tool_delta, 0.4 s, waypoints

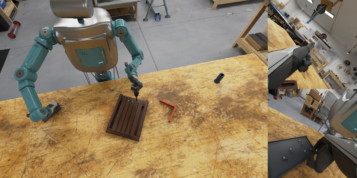R -612 945 426, -14 99 3, 16 -1 99, 2, tips 17 35 107, 18 60 108, 7 44 74. L -34 693 425, -45 -10 -89, -89 7 44, 0, tips 65 -96 80, 22 -32 67, 5 -28 65. Base. Camera 961, -2 84 54, 100 3 0

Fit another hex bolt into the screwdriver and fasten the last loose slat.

R499500507501500500501t500499500i500501500m500500500 L494499499500499500500t500499500i501496495m500494493 B500500500
